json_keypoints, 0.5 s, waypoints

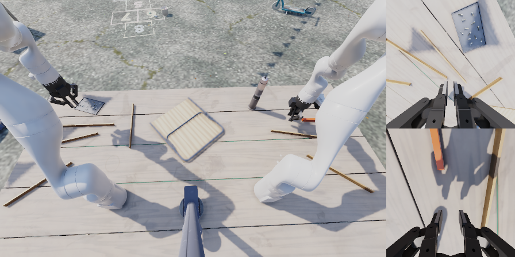R 432 -555 57, 0 0 -100, -98 21 0, 32. L 454 537 190, -3 -3 -100, 77 -64 0, 11. Camera -92 -3 811, 52 -2 -85, -4 -100 0
{"right": {"points": [432.2, -554.7, 176.8, 457.7, -560.1, 56.8, 406.8, -549.4, 56.8]}, "left": {"points": [457.4, 541.3, 310.2, 465.3, 527.6, 190.3, 441.8, 547.1, 190.4]}}

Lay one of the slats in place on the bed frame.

{"right": {"points": [432.2, -554.8, 176.7, 457.5, -560.1, 56.7, 407.1, -549.4, 56.7]}, "left": {"points": [571.9, 621.3, 228.1, 586.7, 611.9, 108.4, 556.2, 614.3, 108.4]}}
